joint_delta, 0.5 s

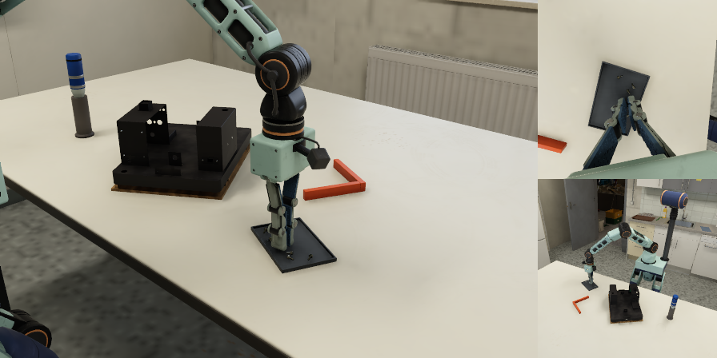R joints 26 53 -31 89 34 48 13, 410 -403 28, 0 0 -100, -99 -12 0, 6. Torso joints 313. Base. Camera -203 -953 514, 66 62 -42, 69 -73 0

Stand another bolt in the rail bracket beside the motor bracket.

R418437453534483539553498 B500500500
